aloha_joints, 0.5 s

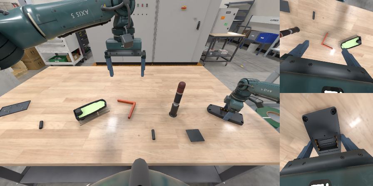R joints 90 53 -120 48 -69 68 -65, 526 -525 779, 0 0 -100, -84 54 0, 88. L joints 112 17 -89 78 -70 101 -117, 479 50 1076, 0 0 -100, 0 100 0, 110. Torso joints 330. Base. Head 0 39. Camera 115 0 1269, 78 0 -63, 0 -100 0
[1.959, 0.305, -1.558, 1.365, -1.230, 1.768, -2.043, 1.00, 1.564, 0.922, -2.089, 0.845, -1.206, 1.188, -1.143, 0.80, 0.330, 0.000, 0.000, 0.000, 0.000, 0.679]

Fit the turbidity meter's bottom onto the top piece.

[1.956, 0.307, -1.559, 1.370, -1.232, 1.764, -2.042, 1.00, 1.682, 0.961, -2.102, 0.916, -1.240, 1.270, -1.038, 0.64, 0.332, 0.000, 0.000, 0.000, -0.001, 0.679]
